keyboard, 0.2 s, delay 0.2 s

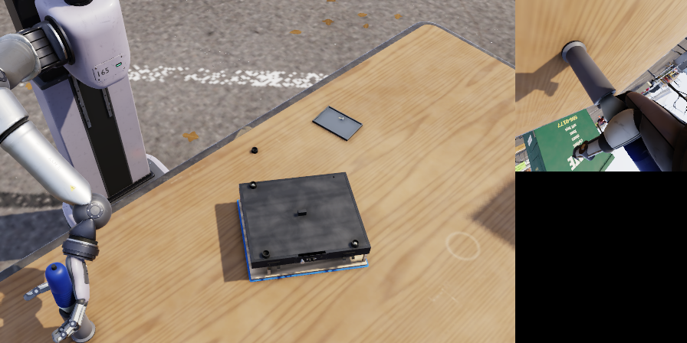R -370 901 416, -76 22 -61, 64 42 -64, 74, tips 14 -6 104, 18 77 107, 3 84 106, -11 88 103. Base. Camera 1788, 1 77 64, 100 -1 0

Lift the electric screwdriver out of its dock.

> x74 thumb 1 7 -5 index 0 2 -8 middle 0 0 -11 ring 0 -2 -21
